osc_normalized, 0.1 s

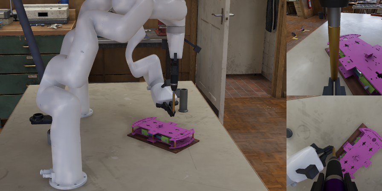R 481 99 274, -1 0 -100, -12 -99 0, 31. L 473 125 74, 26 -88 -41, -96 -28 0, 2. Camera 208 -1636 709, 8 95 -30, 100 -8 0

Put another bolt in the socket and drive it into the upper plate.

[0.003, 0.000, -0.002, 0.001, -0.002, 0.070, 0.57, 0.000, 0.000, 0.000, 0.000, 0.000, 0.000, 1.00]
